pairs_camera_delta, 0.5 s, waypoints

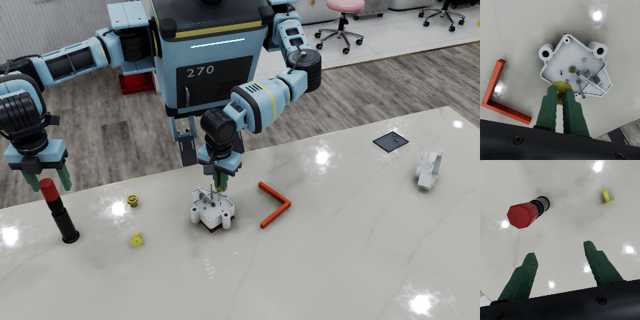R -449 60 897, 0 74 67, 100 -3 4, 62. L -55 68 1075, -1 74 68, -88 -32 35, 10. Camera 910, 0 -75 -67

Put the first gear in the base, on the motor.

R: position x=+0 y=-1 z=+0 rotation rx=+0.4 ry=-0.3 rz=-0.6 | L: position x=-4 y=+6 z=+0 rotation rx=-0.3 ry=-0.1 rz=+0.0 grip=-10
